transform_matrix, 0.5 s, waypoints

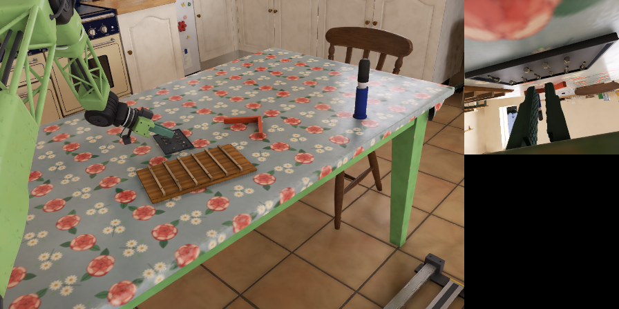R 1031 -28 30, 33 -75 -57, 91 42 -3, 12. Base. Camera -150 -360 633, 86 10 -50, 8 -99 -7
matrix: -0.268 0.905 0.330 1.031 0.505 0.423 -0.752 -0.028 -0.820 -0.035 -0.571 0.030; gripper: 0.012
base: 0.000 0.000 0.000

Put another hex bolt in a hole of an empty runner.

matrix: -0.274 0.881 0.385 1.056 0.507 0.472 -0.721 -0.037 -0.817 -0.003 -0.576 0.016
